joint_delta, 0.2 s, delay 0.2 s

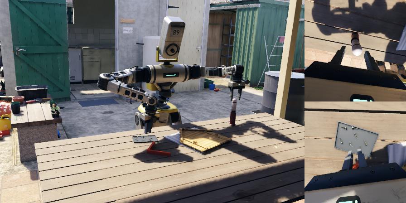R joints 90 62 -109 121 -92 81 -138, 326 -255 65, -17 -4 -98, -28 96 1, 16. L joints 108 107 -95 125 -86 104 19, 253 441 195, -2 0 -100, 0 -100 0, 58. Torso joints 364. Base. Camera 1786 -891 666, -88 40 -25, 41 91 3

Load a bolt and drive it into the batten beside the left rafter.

R457585462639325419443499 L447506439505444405496500 B500500500
